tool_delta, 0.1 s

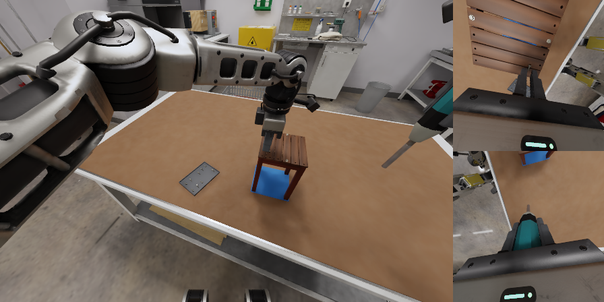R 374 134 231, 0 100 0, 27 0 96, 34. L 120 304 337, 0 100 0, -26 0 -97, 9. Base. Head 0 44. Camera 530, 0 70 72, 100 0 0

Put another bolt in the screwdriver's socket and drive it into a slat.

R500500499500500500467 L500500499500500500501 B500500500
